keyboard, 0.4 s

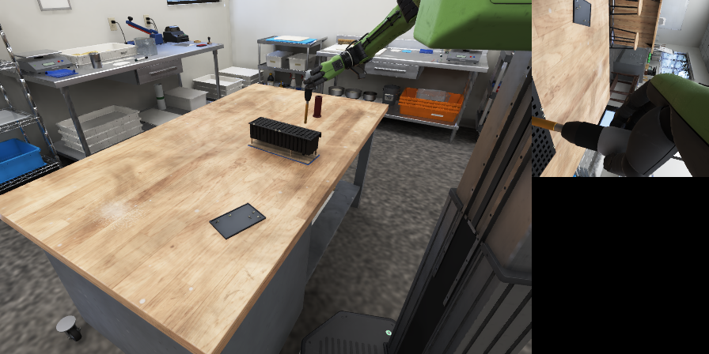R 167 307 1153, -75 51 41, -49 -2 -87, 27, tips 15 24 124, 25 67 126, 5 65 126, -10 43 56. Base. Camera 606, 0 54 84, 100 0 0

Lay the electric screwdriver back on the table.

> d15 r13 s13 k9 q2 l1 x15 thumb -2 -10 6 index 1 4 2 middle 0 5 3
